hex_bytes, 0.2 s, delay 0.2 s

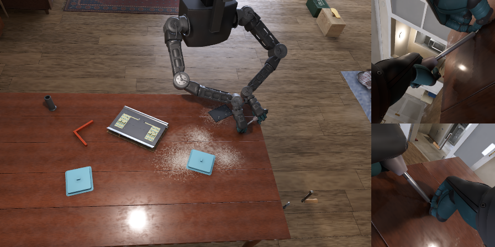R 466 1424 1019, 1 100 0, 43 -1 -90, 0, tips 17 41 106, 20 50 107, 6 45 63, -10 43 56. L 618 1393 1072, 58 73 -35, -10 49 86, 0, tips 36 -63 103, 20 -35 70, 6 -33 70, -9 -31 65. Base. Camera 1419, 6 80 59, 100 -8 0

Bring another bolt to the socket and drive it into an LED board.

800800800800800800FFF80080080080080080080080080080080080077A8087EE800800800FFF800800800800800800800800800800800800800800800
